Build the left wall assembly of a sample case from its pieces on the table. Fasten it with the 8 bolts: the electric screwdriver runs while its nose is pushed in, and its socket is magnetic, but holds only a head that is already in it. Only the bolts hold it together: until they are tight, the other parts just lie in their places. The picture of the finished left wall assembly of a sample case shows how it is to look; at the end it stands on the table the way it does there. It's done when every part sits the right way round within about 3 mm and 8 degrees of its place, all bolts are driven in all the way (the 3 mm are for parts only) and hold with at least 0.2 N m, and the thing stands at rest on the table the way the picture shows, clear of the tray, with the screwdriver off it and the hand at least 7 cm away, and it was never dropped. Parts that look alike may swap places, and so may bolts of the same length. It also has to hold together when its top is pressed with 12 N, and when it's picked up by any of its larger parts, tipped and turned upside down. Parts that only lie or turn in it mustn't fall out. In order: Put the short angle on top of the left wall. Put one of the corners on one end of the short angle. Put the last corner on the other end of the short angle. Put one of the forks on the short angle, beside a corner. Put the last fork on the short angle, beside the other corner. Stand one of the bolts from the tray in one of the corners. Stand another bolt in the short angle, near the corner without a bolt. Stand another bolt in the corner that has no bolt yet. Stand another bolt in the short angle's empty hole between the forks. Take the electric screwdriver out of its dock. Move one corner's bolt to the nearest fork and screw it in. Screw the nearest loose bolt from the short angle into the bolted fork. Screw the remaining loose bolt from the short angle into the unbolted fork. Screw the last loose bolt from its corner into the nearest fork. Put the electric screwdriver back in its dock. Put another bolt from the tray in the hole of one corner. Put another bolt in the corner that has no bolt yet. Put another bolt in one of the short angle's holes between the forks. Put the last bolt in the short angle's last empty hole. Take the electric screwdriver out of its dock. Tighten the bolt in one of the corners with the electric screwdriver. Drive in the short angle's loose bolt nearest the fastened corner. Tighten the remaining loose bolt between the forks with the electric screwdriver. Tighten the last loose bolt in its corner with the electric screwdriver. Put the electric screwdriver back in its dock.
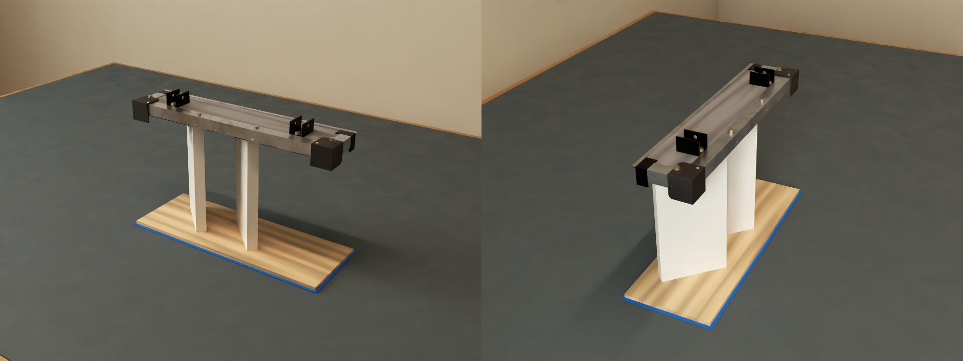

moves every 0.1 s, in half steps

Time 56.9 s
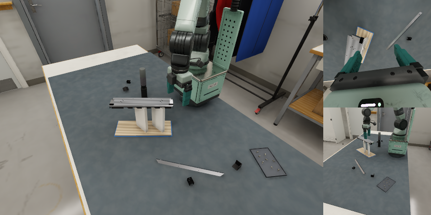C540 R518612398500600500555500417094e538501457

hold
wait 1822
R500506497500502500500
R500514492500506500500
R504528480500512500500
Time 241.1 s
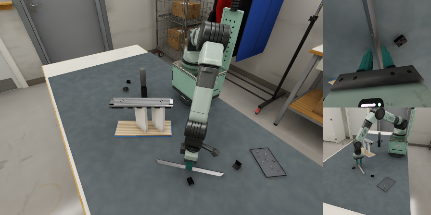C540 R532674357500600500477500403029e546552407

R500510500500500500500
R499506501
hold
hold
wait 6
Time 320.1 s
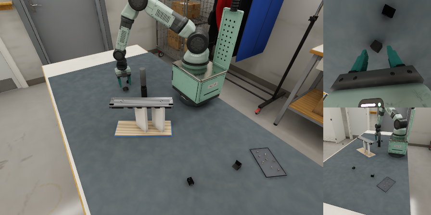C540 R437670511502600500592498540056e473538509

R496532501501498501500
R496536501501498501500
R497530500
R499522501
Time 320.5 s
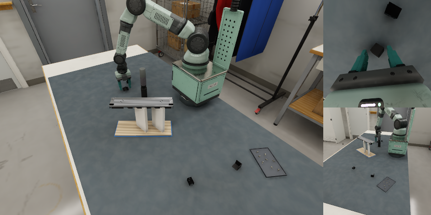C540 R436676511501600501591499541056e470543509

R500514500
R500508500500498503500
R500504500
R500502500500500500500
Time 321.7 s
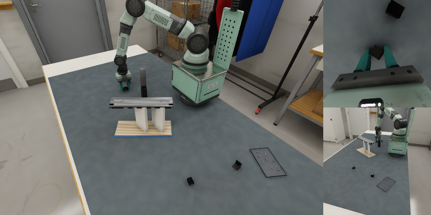C540 R436678511500600501591499542039e469545509

hold
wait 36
R500496500
R500486500
R501472499502504496500
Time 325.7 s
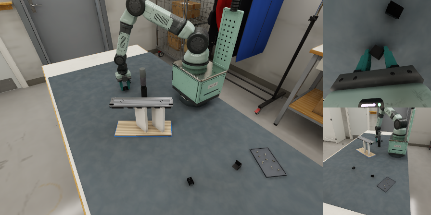C540 R436676511500600501591499541039e470544509

R500458497505510490500
R497450494512518484500
R496452493525526477500
R495460491535532476500
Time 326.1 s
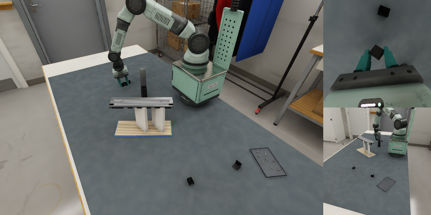C540 R436667510514598512595484527039e471540500

R496472493544536480500
R495486494547534487500
R493496495551530494500
R492504497554528503500
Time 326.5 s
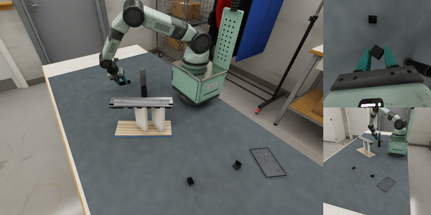C540 R435664509527588539596473496039e468547477

R492512497555526510500
R492520497553522514500
R492524497550518520500
R492528497544514522500
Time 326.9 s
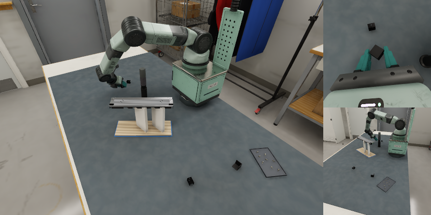C540 R433668508525572565596490474039e469562457

R493528498534510520500
R496528498523506514500
R497526500511502506500
R499522499e502530490
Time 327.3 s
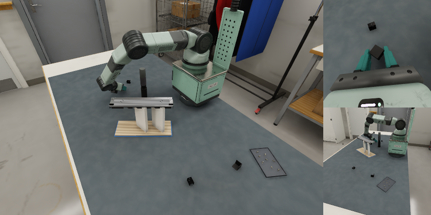C540 R432674508522564574595502469039e471575449

R499516499500500500500
R499508499
R500504500
hold
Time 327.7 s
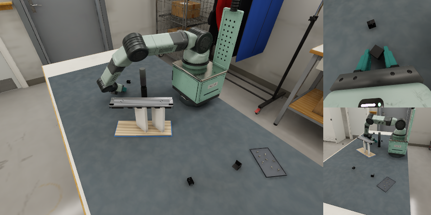C540 R432675508522564574595502469039e471577448

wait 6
R500502500
R501504501
R500506503
R500504503
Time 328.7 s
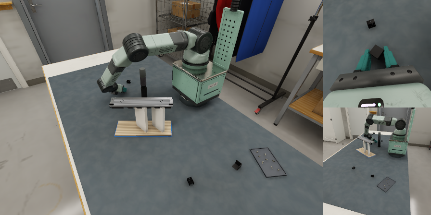C540 R432676508522564574595502469039e471578448

R501504501
R501506499
R500506500
R500500500
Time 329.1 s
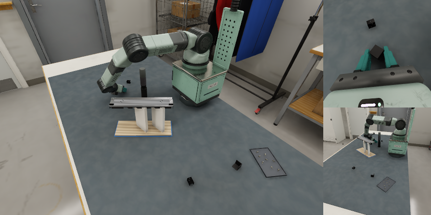C540 R432676508522564574595502469039e471578448

hold
hold
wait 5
R500500500500500500515
hold
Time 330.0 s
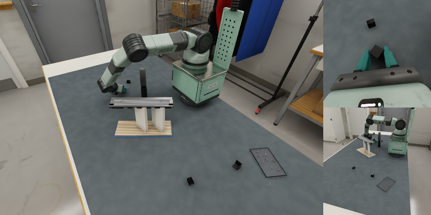C540 R432676508522564574595502470039e471578448

hold
hold
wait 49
R500498497
R499490493
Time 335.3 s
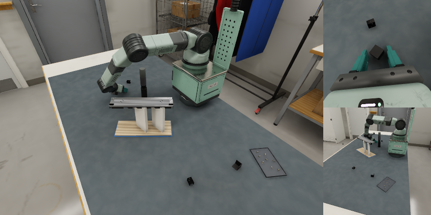C540 R432676508522564574595502469054e471578448

R497480484
R492466473
R490460471497506503500
R493466480490518507500
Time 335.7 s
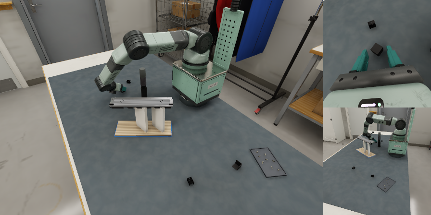C540 R431670503522565573595503468054e472573447

R499480493480532510500
R501492501474542516500
R502500509472546517500
R502502511472548520500
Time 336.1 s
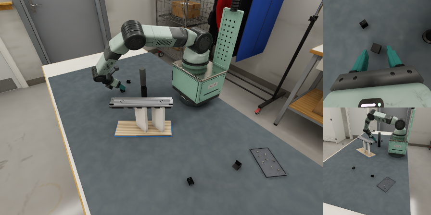C540 R431668503532578554583504444054e468565458

R499502511472548520490
R498502510475546520500
R498500510479540519500
R500500508482532516500
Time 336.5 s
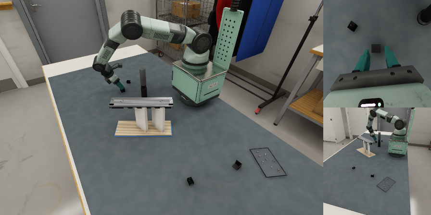C540 R430668505534590528560502420044e466558471

R500500506487522512500
R500502503493516507500
R499500501496510504500
R500500503497506503500
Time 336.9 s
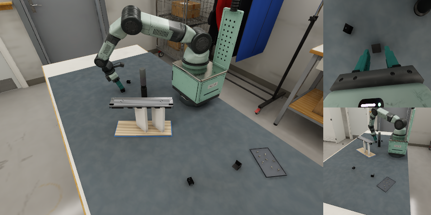C540 R430668506531593518549500413044e465555476

R500500503497504503500
hold
hold
hold
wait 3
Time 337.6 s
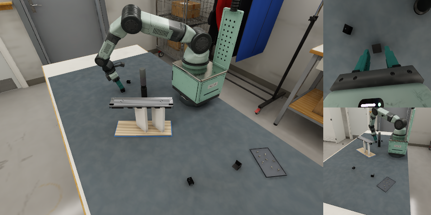C540 R430668506530594516548499412044e466554477

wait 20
R501506501
R504514502
R508524503
R510532505503500500500
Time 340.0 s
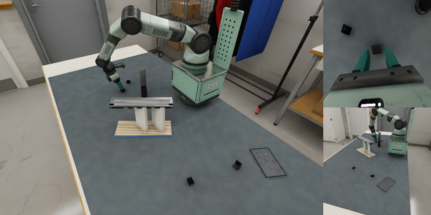C540 R431671506530594516548499412044e465556477

R507532505
R506526503
R503516503
R503510503500498500500
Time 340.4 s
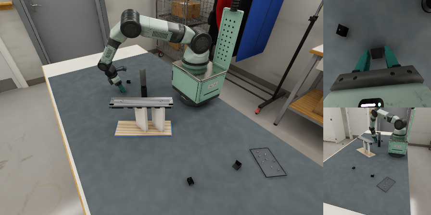C540 R432676507530594517548501412044e464559477

hold
hold
R500500500500500500460
R500500500500500500460
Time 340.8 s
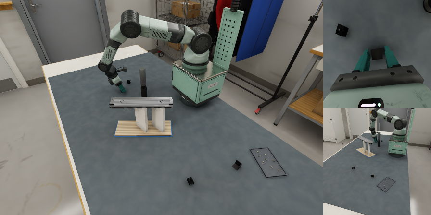C540 R432677508530594517549501413043e464560477

R500500500500500500460
R500500500500500500464
hold
hold
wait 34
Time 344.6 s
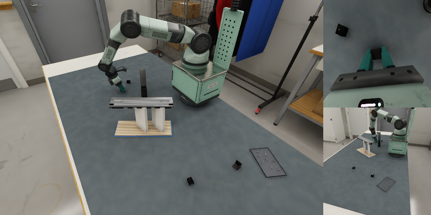C540 R432677508530594517549501413027e464560477

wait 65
R500492500
R500482500
R499468487493502498500
R499458469482506495500e506470516
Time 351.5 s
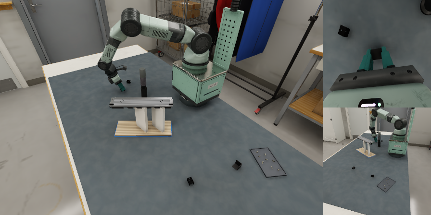C540 R433674507531594516548499412027e465557478

R499456442467510490500
R496458418453512486500
R496460406444514486500
R495456402441516486500
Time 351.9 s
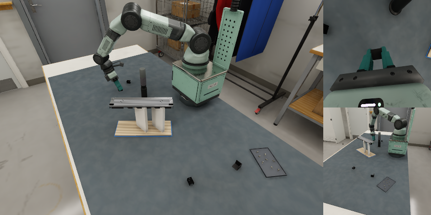C540 R432665492539591486540470413027e465553486

R497454401441516486500
R499452401441516483500
R499450401441516483500
R498450402441516486500
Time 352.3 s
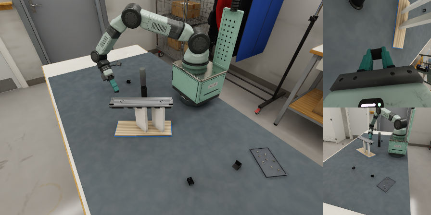C540 R432655472544573448525434429027e464555497

R502450404441516486500
R505450404441516486500
R505450407443516487500e493532522
R503448405441516486500
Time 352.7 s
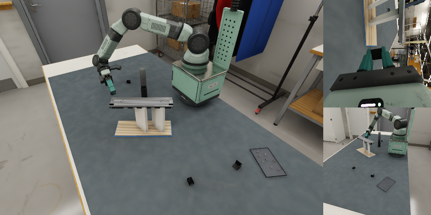C540 R432645452543542420512409459027e463560503

R505448410443516487500
R509452417445514487500
R515464430459510491500
R519478443473508494500
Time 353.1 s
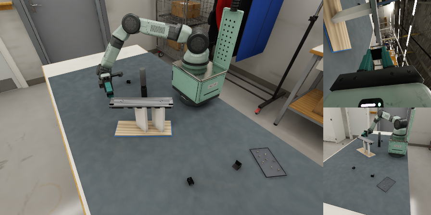C540 R434636437537509408502400491027e461568506

R518492460487504498500
R515502475
R511504485
R508502490
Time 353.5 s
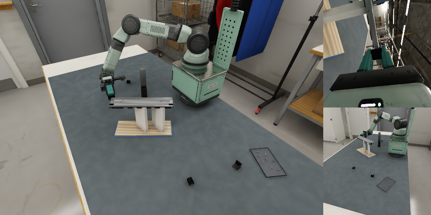C540 R437634429535500406500400499027e461568505

hold
hold
R500500500
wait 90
R500500500500500500508
